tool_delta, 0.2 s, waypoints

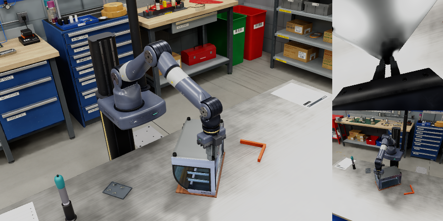R 110 877 1129, 0 100 -1, 83 0 56, 16. Base. Camera 1088, -4 50 87, 100 9 0

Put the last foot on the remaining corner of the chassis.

R500500501500500500512 B500500500
